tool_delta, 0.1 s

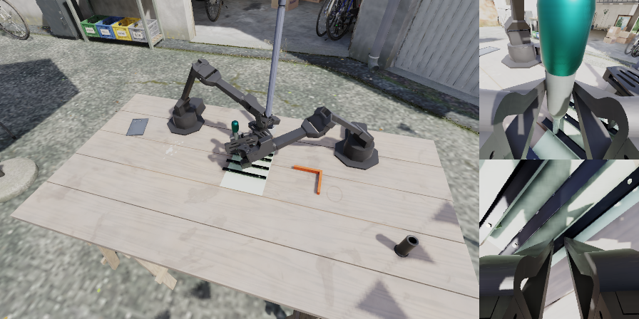R 73 891 927, 0 100 0, -55 0 84, 13. L -43 784 885, -32 26 91, 94 0 33, 29. Camera 1683, -2 73 68, 100 3 0

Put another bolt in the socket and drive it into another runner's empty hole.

R500500500500500500499 L500500500500500500490
